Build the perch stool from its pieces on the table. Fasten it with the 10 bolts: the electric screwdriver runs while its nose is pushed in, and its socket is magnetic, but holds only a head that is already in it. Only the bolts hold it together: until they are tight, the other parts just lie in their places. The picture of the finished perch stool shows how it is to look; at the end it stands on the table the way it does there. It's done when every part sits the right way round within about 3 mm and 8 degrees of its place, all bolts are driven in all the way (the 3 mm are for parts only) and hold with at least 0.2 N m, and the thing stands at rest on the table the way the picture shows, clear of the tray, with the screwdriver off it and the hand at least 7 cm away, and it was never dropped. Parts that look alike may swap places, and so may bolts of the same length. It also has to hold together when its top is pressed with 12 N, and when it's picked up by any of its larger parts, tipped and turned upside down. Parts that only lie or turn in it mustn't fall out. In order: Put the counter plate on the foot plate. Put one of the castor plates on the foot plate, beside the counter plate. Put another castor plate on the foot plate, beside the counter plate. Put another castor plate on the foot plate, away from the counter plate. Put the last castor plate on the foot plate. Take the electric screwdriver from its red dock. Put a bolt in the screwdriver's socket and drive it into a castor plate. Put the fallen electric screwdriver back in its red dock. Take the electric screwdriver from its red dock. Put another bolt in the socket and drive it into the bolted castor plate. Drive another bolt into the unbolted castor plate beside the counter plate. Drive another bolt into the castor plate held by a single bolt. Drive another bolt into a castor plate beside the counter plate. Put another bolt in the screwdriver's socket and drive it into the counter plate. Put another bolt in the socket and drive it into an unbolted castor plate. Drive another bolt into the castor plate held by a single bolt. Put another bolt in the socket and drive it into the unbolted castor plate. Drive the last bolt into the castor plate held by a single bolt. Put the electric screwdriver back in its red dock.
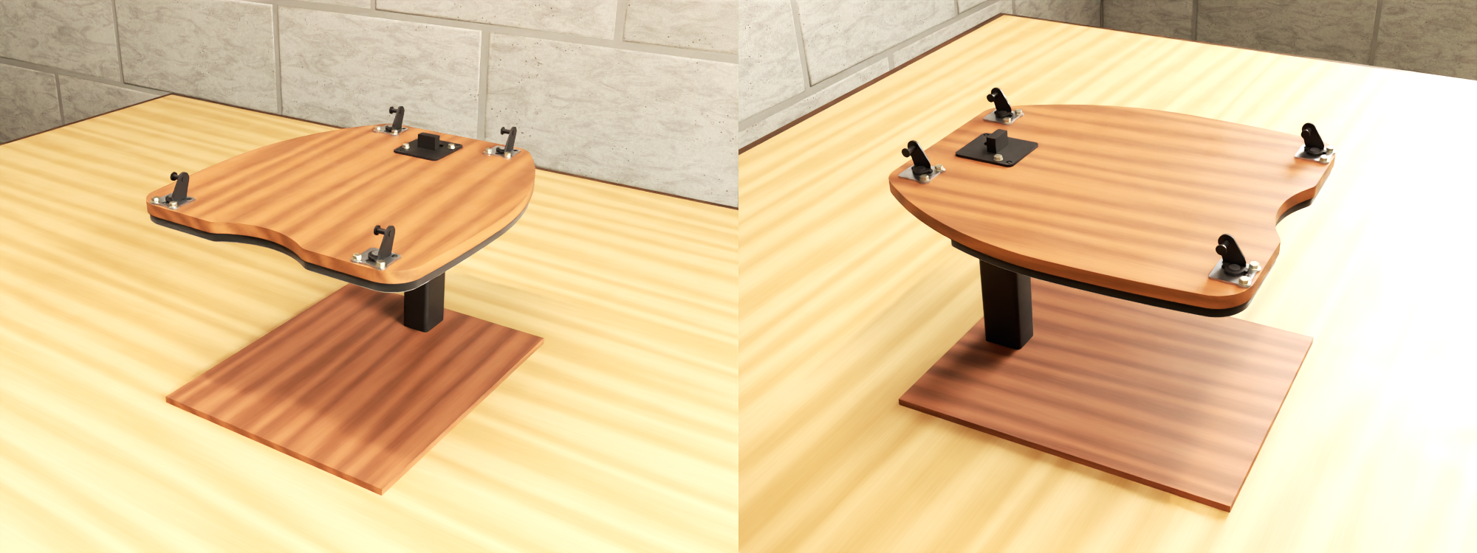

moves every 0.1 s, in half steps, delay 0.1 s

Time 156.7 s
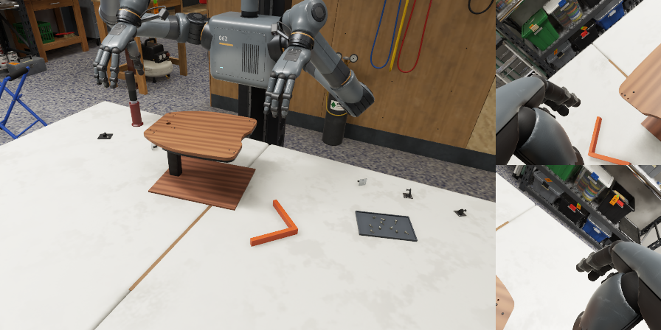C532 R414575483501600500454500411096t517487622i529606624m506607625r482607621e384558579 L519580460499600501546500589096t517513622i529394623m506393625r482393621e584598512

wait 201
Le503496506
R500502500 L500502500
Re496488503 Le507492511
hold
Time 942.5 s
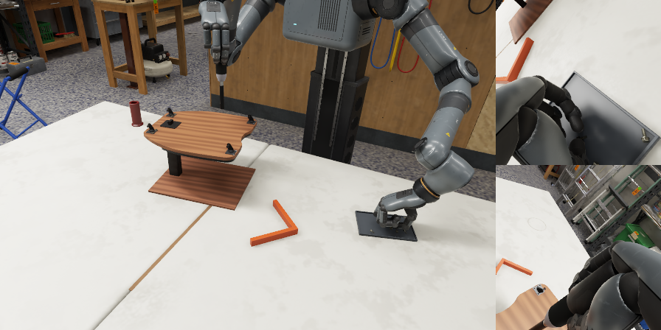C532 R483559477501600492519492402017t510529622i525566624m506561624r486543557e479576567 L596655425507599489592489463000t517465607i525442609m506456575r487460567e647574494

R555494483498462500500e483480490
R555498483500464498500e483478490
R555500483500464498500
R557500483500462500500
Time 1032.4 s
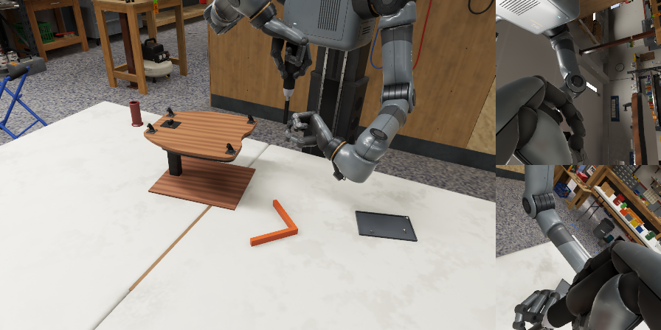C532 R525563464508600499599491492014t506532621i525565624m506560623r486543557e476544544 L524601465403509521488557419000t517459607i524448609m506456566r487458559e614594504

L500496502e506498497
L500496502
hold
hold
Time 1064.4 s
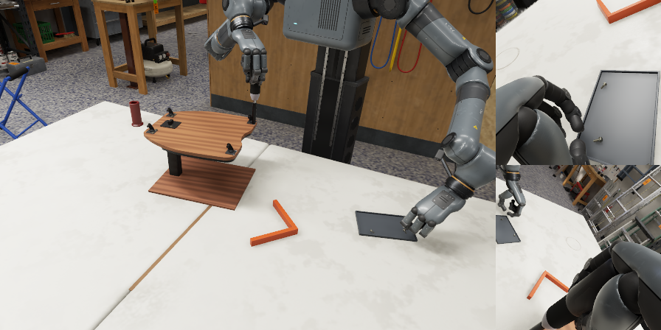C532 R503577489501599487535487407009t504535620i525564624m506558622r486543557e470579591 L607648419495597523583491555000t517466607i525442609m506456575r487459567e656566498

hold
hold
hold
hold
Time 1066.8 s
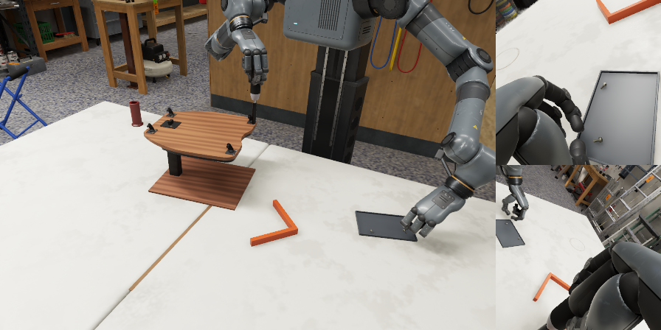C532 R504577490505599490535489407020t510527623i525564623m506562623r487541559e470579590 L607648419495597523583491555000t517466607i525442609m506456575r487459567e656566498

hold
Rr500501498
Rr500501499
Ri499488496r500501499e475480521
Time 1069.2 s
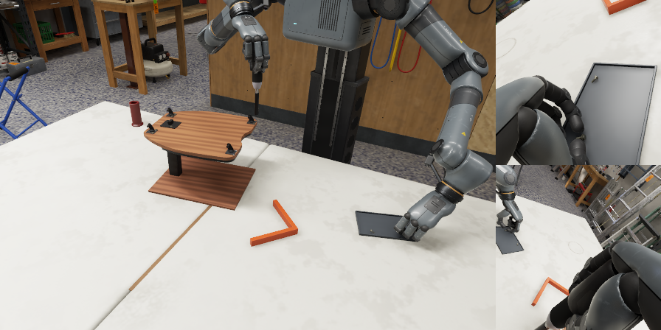C532 R505566490507599491533490406019t511528623i525565624m506563624r486543557e464571586 L605655422494597523579491561000t517466607i525442609m506456575r487459567e655569501

R524472467500526500500
R540478451500534500500
R550482438500536502500t508536484
R553486432500536502500
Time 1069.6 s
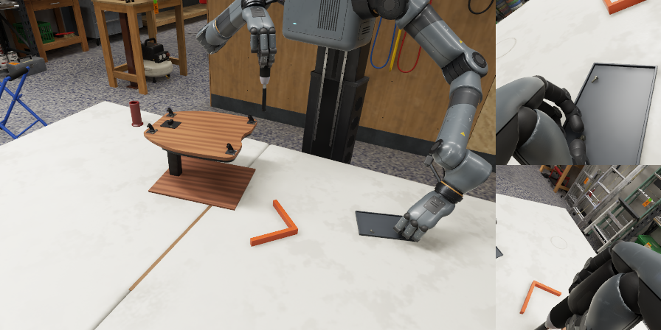C532 R512561479504599490510490401019t511528623i525565624m506563624r486543557e467567572 L605655422494597523579491561000t517466607i525442609m506456575r487459567e655569501

R550486436500538500500
R545490445498538500500
R538498456498536502500
R532508468498534502500
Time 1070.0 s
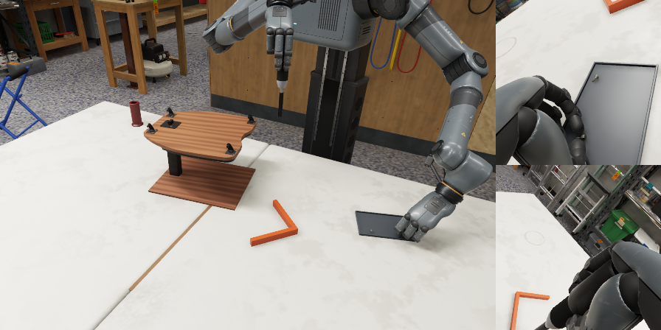C532 R522560466501599490482490402019t511528623i525565624m506563624r486543557e475562556 L605655422494597523579491561000t517466607i525442609m506456575r487459567e655569501

R521518480498528500500e515486476
R509522493500518500500e495484491
R500512500t508536485
hold
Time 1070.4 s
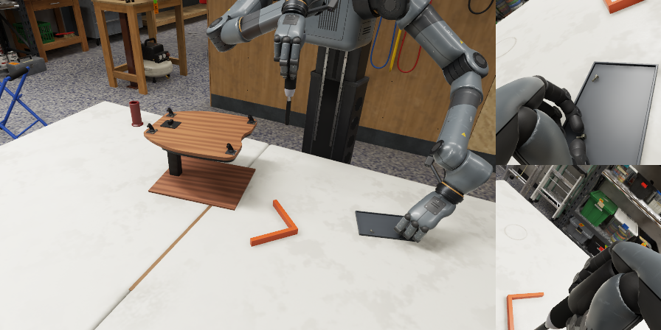C532 R524564464499599490467490406019t511528623i525565624m506563624r486543557e477560552 L605655422494597523579491561000t517466607i525442609m506456575r487459567e655569501

hold
R502498500
hold
L500502500
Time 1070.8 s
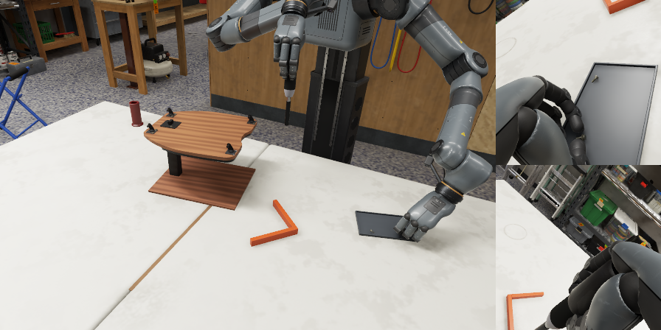C532 R524563464499599489468490406019t511528623i525565624m506563624r486543557e477560552 L605655422494597523579491561000t517466607i525442609m506456575r487459567e655569501

L500502500
Rt508536485 L500502500
L500502500
L500504502
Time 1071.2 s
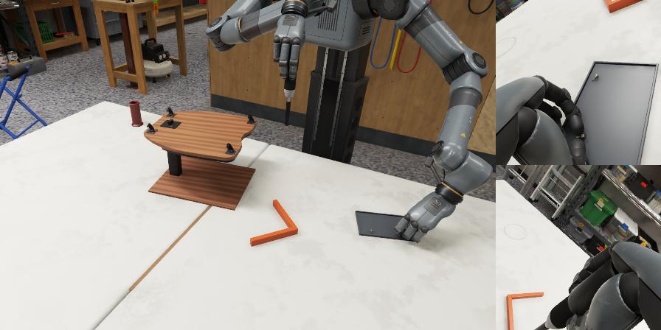C532 R524563464499599489468490406019t511528623i525565624m506563624r486543557e477560552 L605656422494597523579491561000t517466607i525442609m506456575r487459567e655570501

L500504502
L500504500
hold
L500504500
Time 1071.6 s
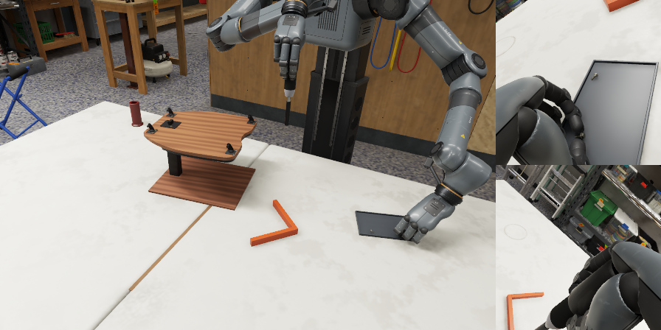C532 R524563464499599489468490406019t511528623i525565624m506563624r486543557e477560552 L605656422494597523579491561000t517466607i525442609m506456575r487459567e655570500

L500506502
L502500500
Rm500484492
L500500500
hold
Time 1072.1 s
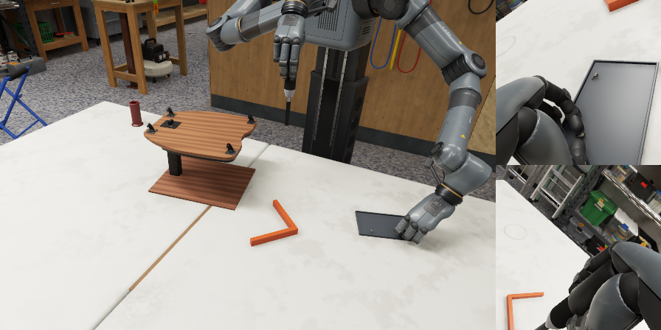C532 R524563464499599489468490406019t511528623i525565624m506563624r486543557e477560552 L605656422494597523579491561000t517466607i525442609m506456575r487459567e655570500

Rt508536485 Li500499501
hold
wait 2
Lt500495500i500504500
Li500505500
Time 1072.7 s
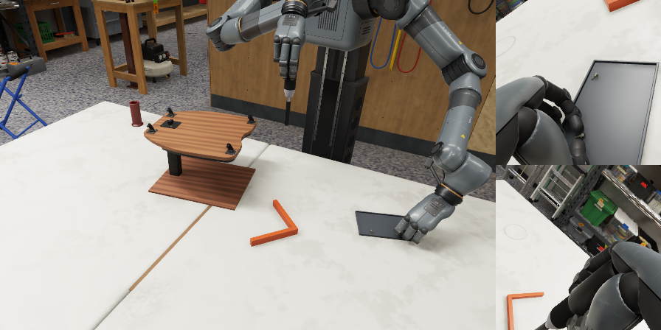C532 R524563464499599489468490406019t510528623i525565624m506563624r486543557e477560552 L605656422494597523579491561000t517465607i525442609m506456575r487459567e655570500

hold
Lt500496500i500505500
Lt500500499i500501499r500500499
Lt500499499i500502499m500500498r500500498
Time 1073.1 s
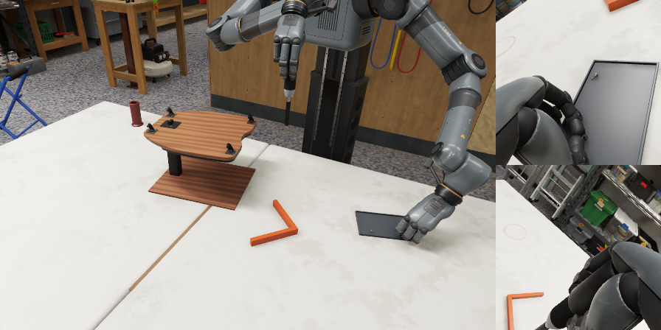C532 R524563464499599489468490406019t510528623i525565624m506563624r486543557e477560552 L605656422494597523579491561000t517461608i524448609m506456575r487459567e655570500

Lt500499499m500500497r500500497
Lr500500497
Lm500500497r500500497
Lt501498499i500502499
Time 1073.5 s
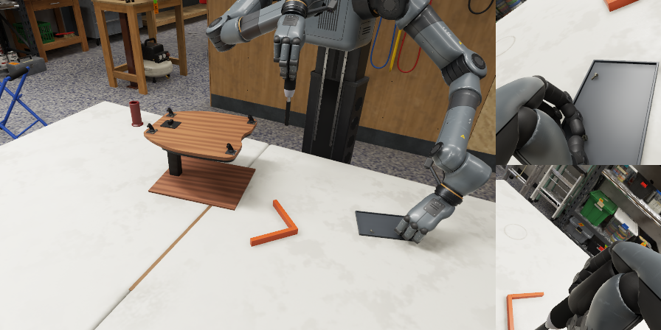C532 R524563464499599489468490406019t510528623i525565624m506563624r486543557e477560552 L605656422494597523579491561000t517461607i524448608m506456572r487459563e655570500

L500498502t501496498i500504498m500500497r500500497
L500496500m500500497
L500492500t501497499m500500497r500500497
Rt508535485 L500490500m500500497r500499498
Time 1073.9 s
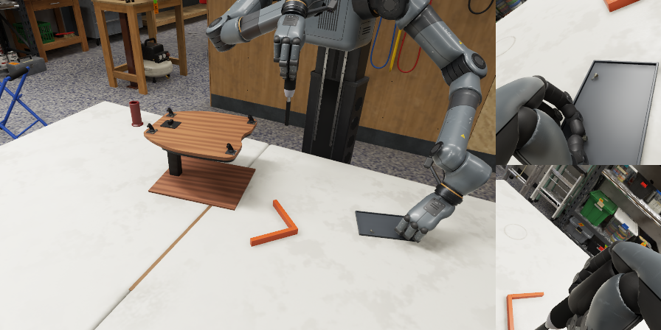C532 R524563464499599489468490406019t510528623i525565624m506563624r486543557e477560552 L605656422494597523579491561000t517460606i524449608m506456568r487459560e655570501

L502488500
L500486500
L500484502
L500484502
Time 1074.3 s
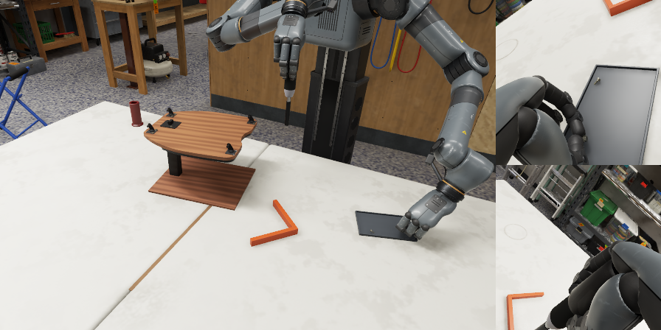C532 R524563464499599489468490406019t510528623i525565624m506563624r486543557e477560552 L605653422494597523579491561000t517460607i524449608m506456566r487458559e656568501

L500490500i500503498
hold
hold
hold
hold
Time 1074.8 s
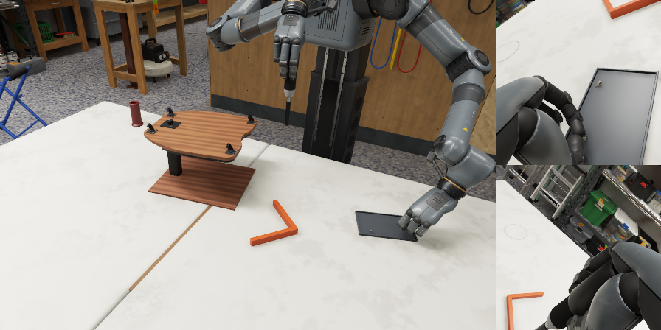C532 R524563464499599489468490406019t510528623i525565624m506563624r486543557e477560552 L605652422494597523579491561000t517460607i524449608m506456566r487458559e657568501

hold
hold
hold
Rt507535485
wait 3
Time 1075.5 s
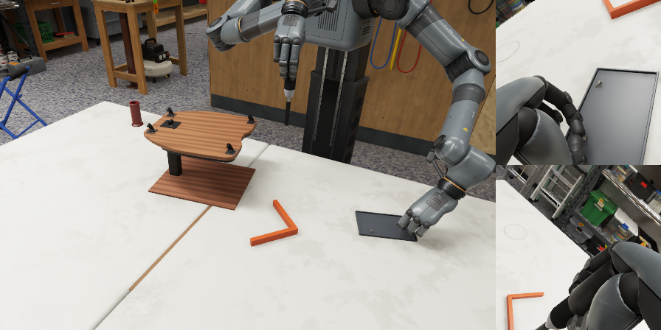C532 R524563464499599489468490406019t509528622i525565623m506563624r486543557e477560552 L605652422494597523579491561000t517460607i524449608m506456566r487458559e657568501

hold
hold
Rt509535485
hold
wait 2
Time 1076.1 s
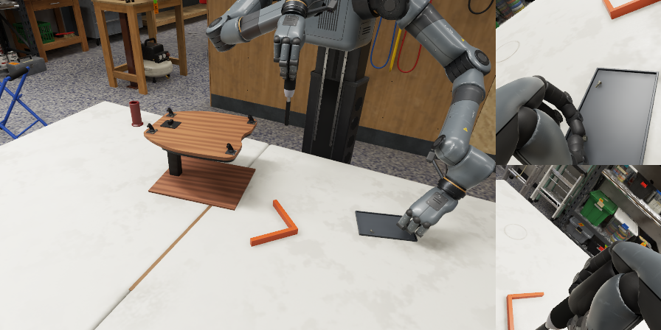C532 R524563464499599489468490406019t510528623i525565623m506563624r486543557e477560552 L605652422494597523579491561000t517460607i524449608m506456566r487458559e657568501

hold
Lt501498500
hold
hold
hold
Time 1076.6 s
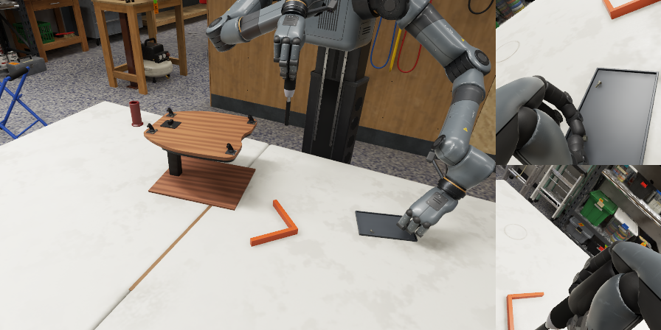C532 R524563464499599489468490406019t510528623i525565623m506563624r486543557e477560552 L605652422494597523579491561000t517460607i524449609m506456566r487458559e657568501

L494490503504500500500
L483478504512498501500
L465468506522496505500
L444464509532496506500
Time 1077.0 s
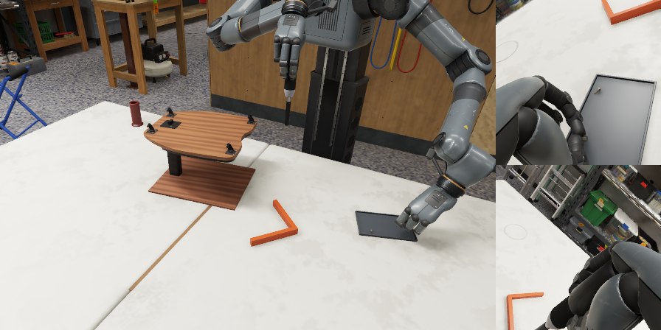C532 R524563464499599489468490406019t510528623i525565623m506563624r486543557e477560552 L601647423492595531578487561000t517460607i524449609m506456566r487458559e656567498

L428462511535496506500
Rm500483491 L418460512537496507500
L414456513537496507500
L412456513535496508500
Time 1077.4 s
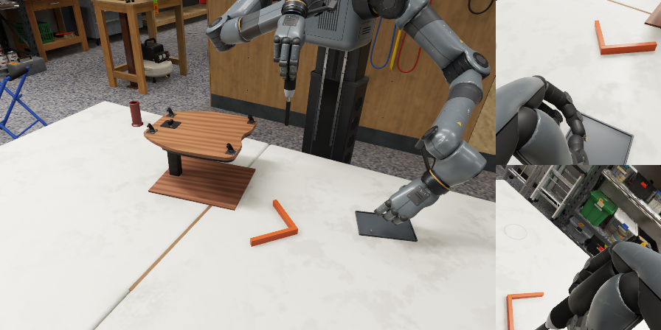C532 R524564464499599489468490406019t510528623i525565623m506563624r486543557e477560552 L583638426486582556577474558000t517460607i524449609m506456566r487458559e648568489

L411456517535496508500
L410458525535496506500
L416460530535496506500
L417456534535496508500
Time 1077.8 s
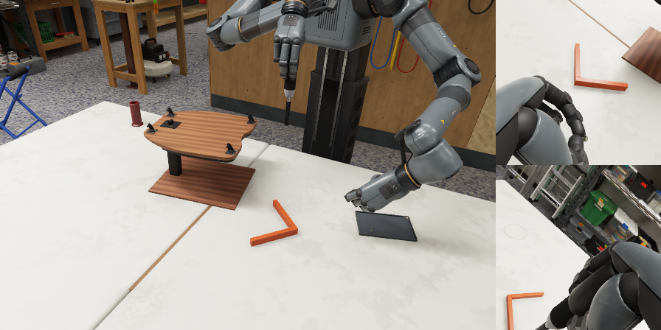C532 R524564464499599489468490406019t510528623i525565623m506563624r486543557e477560552 L564629432480563575577463551000t517460607i524449609m506456566r487458559e638570483

L418454540537496507500
L422456547537496507500
L425458551535494508500i500504497
L431462552535494508500e480512501
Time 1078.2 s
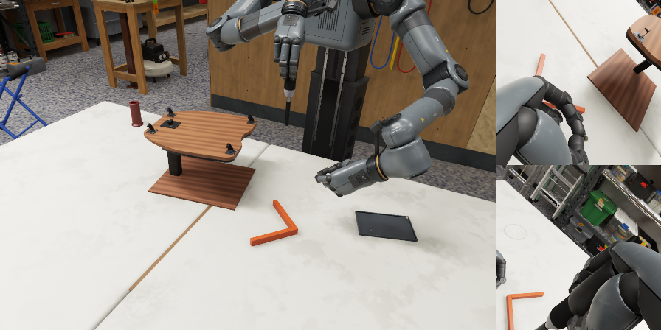C532 R524564464499599490468490406019t510528623i525565623m506563624r486543557e477560552 L546618442474538589578454542000t517460607i524449609m506456566r487458559e631573481

L433462552535496506500
L435462550535496506500
L443468549537496509500
L456472545537494509500
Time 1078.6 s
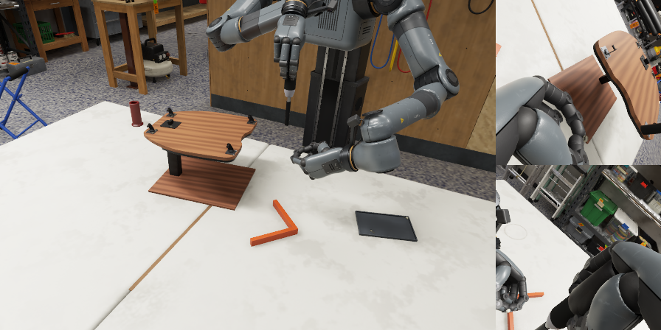C532 R524564464499599489468490406019t510528623i525565623m506563624r486543557e477560552 L532609453470511595580448531000t517460607i524449608m506456566r487458559e626577482

L471478537532496506500
L482482530524496505500
L491488521514498504500
hold
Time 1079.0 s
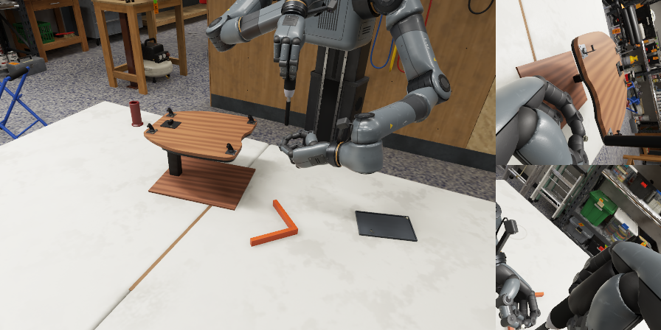C532 R524563464499599489468490406019t510528623i525565623m506563624r486543557e477560552 L527605460468492594581446523000t517460607i524449608m506456566r487458559e625580485

hold
hold
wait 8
L498498504
L491498511
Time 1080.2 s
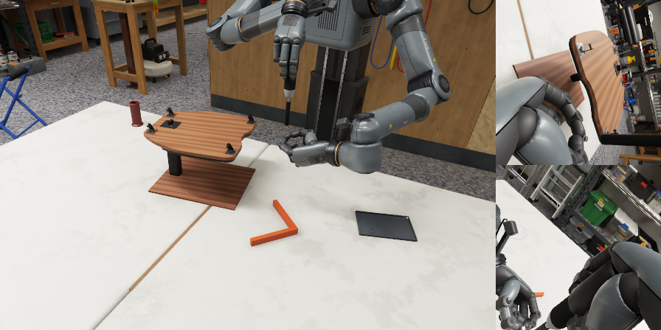C532 R524563464499599489468490406019t510528623i525565623m506563624r486543557e477560552 L527605460468492594581446523000t517460607i524449608m506456566r487458559e625580485

L486496516
L486496516
L490496515
hold
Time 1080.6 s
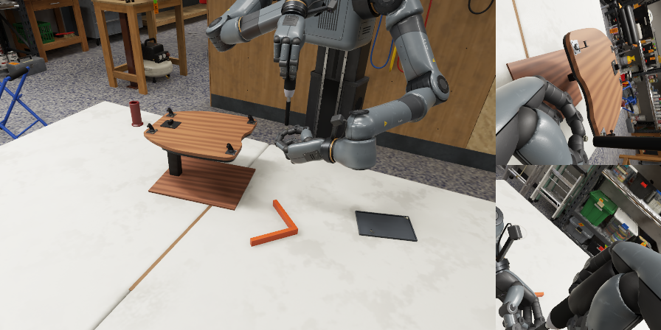C532 R524563464499599489468490406019t510528623i525565623m506563624r486543557e477560552 L524604464468492594581446523000t517460607i524449608m506456566r487458559e625581486

L500496504
L502494502
hold
hold
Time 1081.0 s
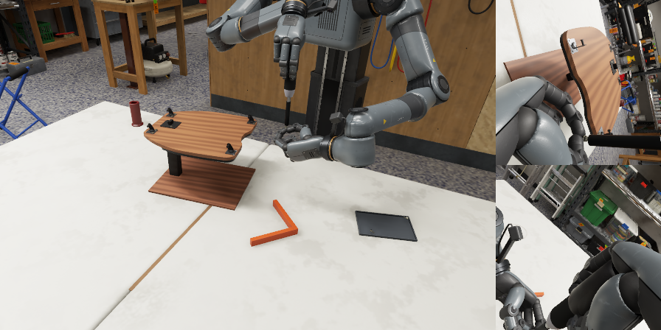C532 R524563464499599489468490406019t510528623i525565623m506563624r486543557e477560552 L524603464468492594581446523000t517460607i524449608m506456566r487458559e625581486

Rt509535486
hold
hold
hold
hold
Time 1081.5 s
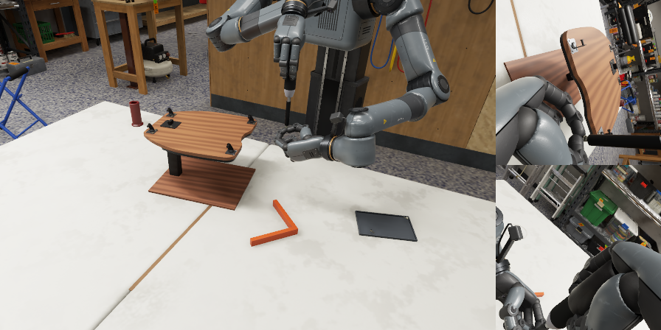C532 R524563464499599489468490406019t511528623i525565623m506563624r486543557e477560552 L524603464468492594581446523000t517460607i524449608m506456566r487458559e625581486

hold
hold
hold
hold
hold
R500500500
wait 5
R500500500t508535485
hold
hold
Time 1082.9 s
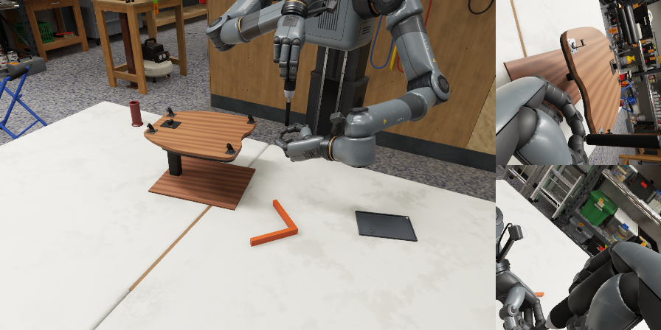C532 R524564463499599489468490406019t510528623i525565623m506563624r486543557e477560552 L524603464468492594581446523000t517460607i524449608m506456566r487458559e625581486

R500498502
hold
hold
R500498500
hold
hold
R500498502
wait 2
Re554556501
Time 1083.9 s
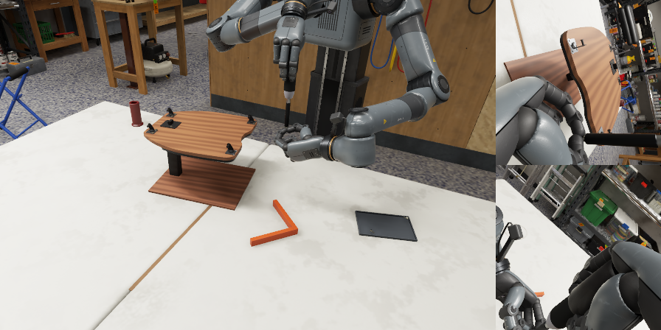C532 R524564463499599489468490406019t510528623i525565623m506563624r486543557e477560553 L524603464468492594581446523000t517460607i524449608m506456566r487458559e625581486

hold
Rt508535486 L502498500
R500498500
hold
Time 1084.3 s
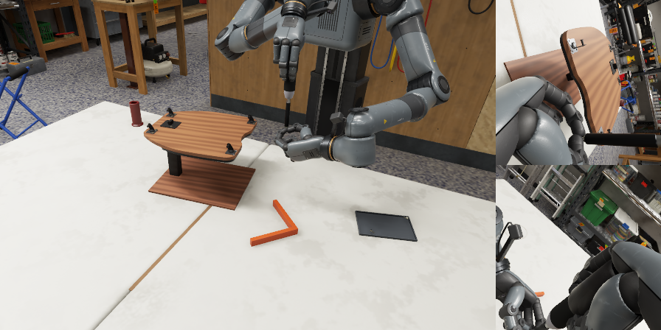C532 R524564463499599490468490406019t510528623i525565623m506563624r486543557e484567553 L524603464468492594581446523000t517460607i524449608m506456566r487458559e625581486

hold
hold
hold
hold
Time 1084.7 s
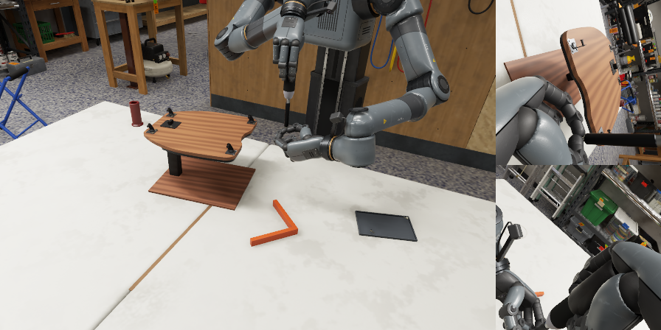C532 R524564463499599490468490406019t510528623i525565623m506563624r486543557e484567553 L524603464468492594581446523000t517460607i524449608m506456566r487458559e625581486

hold
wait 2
Lt500498500
hold
hold
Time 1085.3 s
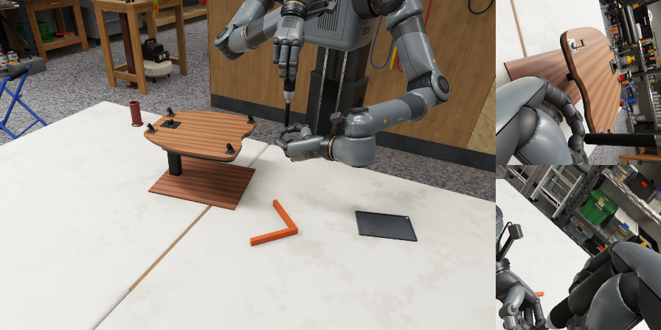C532 R524564463499599490468490406019t510528623i525565623m506563624r486543557e484567553 L524603464468492594581446523000t517460607i524449609m506456566r487458559e625581486

hold
hold
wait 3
R500500500t507535486
hold
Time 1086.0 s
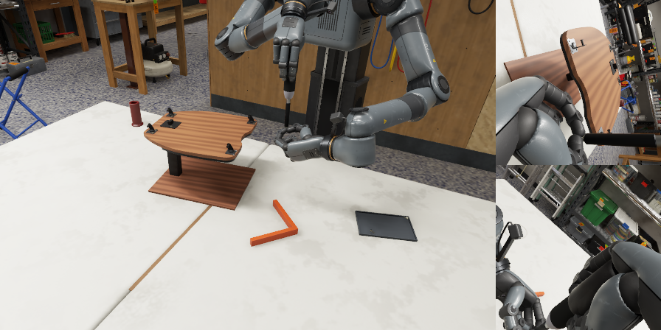C532 R524564463499599490468490406019t510528623i525565623m506563624r486543557e484567553 L524603464468492594581446523000t517460607i524449609m506456566r487458559e625581486

R500498502
Rt508535486
hold
hold
hold
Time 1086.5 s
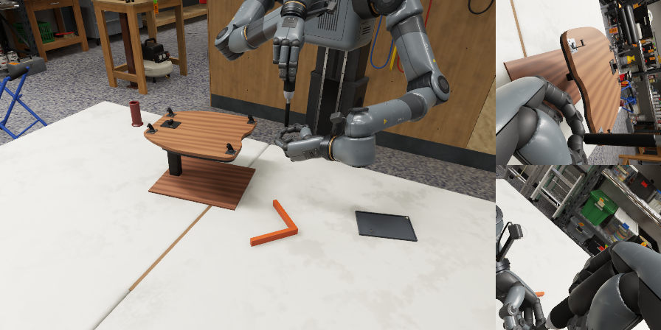C532 R524564463499599490468490406019t510528623i525565623m506563624r486543557e484567553 L524603464468492594581446523000t517459607i524449609m506456566r487458559e625581486

Lt501499500
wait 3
Re558544503
R500498500t509535486
R500500498
hold
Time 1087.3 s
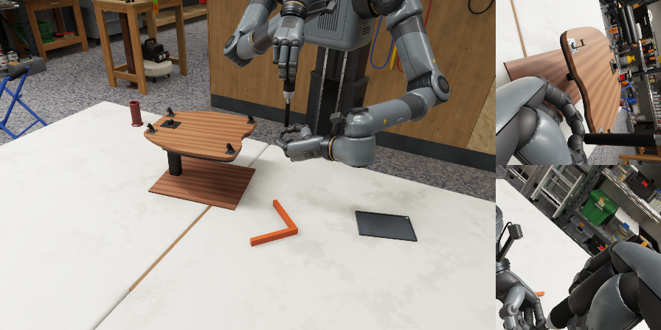C532 R524564463499599490468490406019t510528623i525565623m506563624r486543557e491572553 L524603464468492594581446523000t517459607i524449609m506456566r487458559e625581486

Rm500483491
R503498504
R509498507
hold
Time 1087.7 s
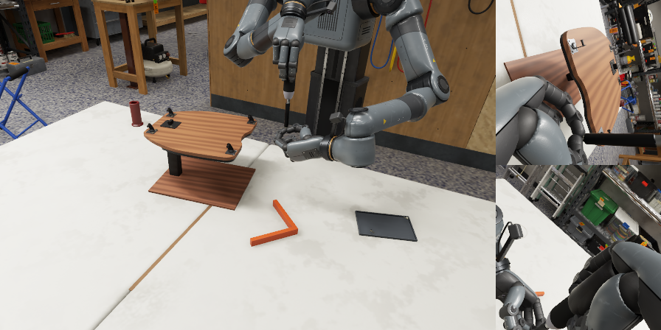C532 R524565463499599490468490406019t510528623i525565623m506563624r486543557e491572553 L524603464468492594581446523000t517460607i524449609m506456566r487458559e625581486

R502498498
R497498496
R493498495
R494498497
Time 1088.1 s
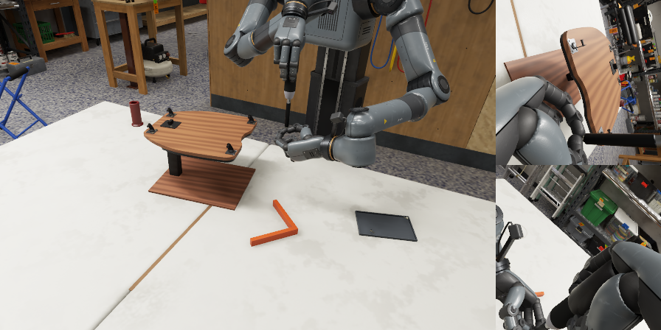C532 R524564463499599490468490406019t510528623i525565623m506563624r486543557e491572553 L524603464468492594581446523000t517459607i524449609m506456566r487458559e625581486

R500498502
R503498506
R507498509 Lt502499500
R505498507
